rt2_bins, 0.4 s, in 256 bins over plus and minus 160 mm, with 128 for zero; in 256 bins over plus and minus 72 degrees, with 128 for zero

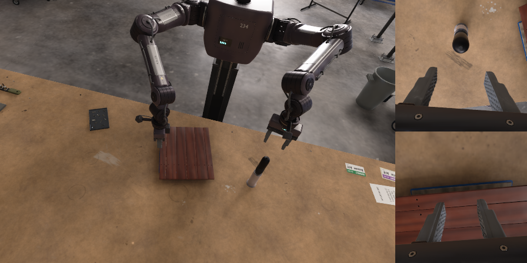R 570 -216 109, 0 1 -100, -96 -27 0, 41. L 583 257 311, 0 1 -100, -22 -98 0, 62. Base. Camera 1227 -8 1038, -64 -4 -77, -21 97 12

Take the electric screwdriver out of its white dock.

0 128 128 128 128 128 128 160 140 126 106 128 127 169 112 128 128 128
